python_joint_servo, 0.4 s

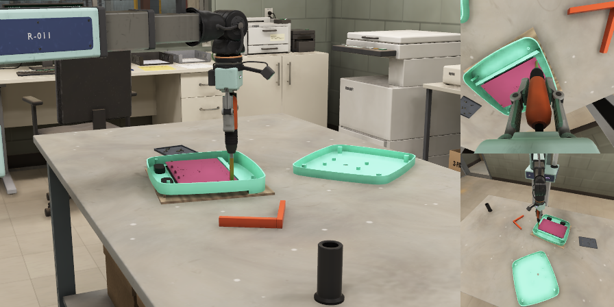R joints -16 90 101 101 -1 -89 -128, 689 178 174, 2 0 -100, -59 -81 -1, 30. Torso joints 675. Base. Camera 56 -1239 473, 40 89 -23, 91 -41 -1
arm.servo_j([-0.281, 1.565, 0.101, 0.101, -0.023, -1.549, -2.235])
arm.gripper.move(0.030)
torso.move(0.675)
base.move(0.000, 0.000, 0.000)

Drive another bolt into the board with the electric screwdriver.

arm.servo_j([-0.281, 1.562, 0.103, 0.103, -0.018, -1.555, -2.237])
arm.gripper.move(0.020)
